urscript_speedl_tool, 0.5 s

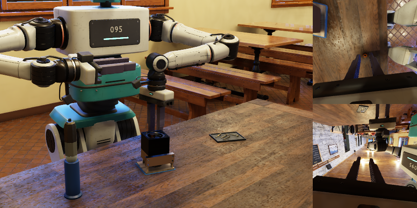R -80 234 1198, 83 0 56, -55 -17 82, 30. L 6 518 1369, 0 100 0, -70 0 72, 31. Base. Camera 1311, 1 29 96, 100 -2 0

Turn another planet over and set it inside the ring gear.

speedl(in_tool([0.000, 0.000, 0.000, 0.00, 0.00, 0.00]), a=5) # right
rq_move(195) # right
speedl(in_tool([0.000, 0.000, 0.019, 0.00, 0.00, 0.02]), a=5) # left
rq_move(193) # left
set_base([0.000, 0.000, 0.000])
